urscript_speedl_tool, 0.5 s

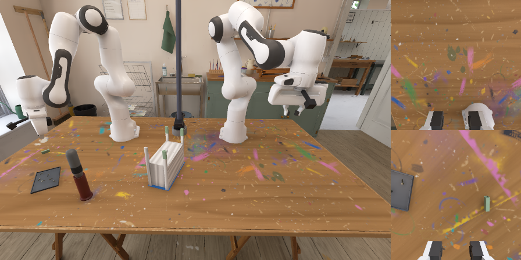R -771 448 805, -8 99 -10, -72 1 69, 30. L 387 261 675, 0 100 -1, -100 0 1, 27. Camera 591, 1 45 89, 100 -1 0

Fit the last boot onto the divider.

speedl(in_tool([-0.009, 0.121, 0.110, -0.02, 0.02, 0.11]), a=5) # right
rq_move(159) # right
speedl(in_tool([0.000, 0.001, 0.000, 0.00, 0.00, 0.00]), a=5) # left
rq_move(168) # left
